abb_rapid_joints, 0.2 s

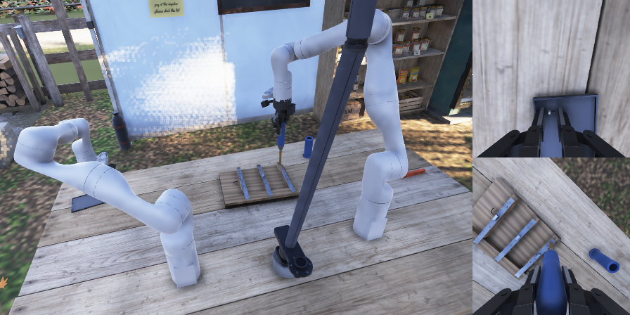R joints -1 30 -36 88 19 68 2, 491 -157 990, 0 -1 -100, 65 -76 1, 32. L joints -58 71 -61 69 60 72 83, 565 660 788, 0 0 -100, -99 -10 0, 18. Camera -545 268 1596, 81 -17 -56, -24 -97 -5
T_ROB_R: MoveAbsJ [-1.0,29.5,-36.0,88.2,18.8,68.4,2.3], vmax, fine, tool0;
T_ROB_R: g_MoveTo 31.9;
T_ROB_L: MoveAbsJ [-57.7,71.0,-61.0,68.6,60.4,72.1,83.1], vmax, fine, tool0;
T_ROB_L: g_MoveTo 17.8;

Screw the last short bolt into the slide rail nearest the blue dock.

T_ROB_R: MoveAbsJ [-1.1,29.6,-36.1,88.3,18.8,68.3,2.4], vmax, fine, tool0;
T_ROB_R: g_MoveTo 22.3;
T_ROB_L: MoveAbsJ [-57.7,71.0,-61.1,68.5,60.3,72.2,83.1], vmax, fine, tool0;
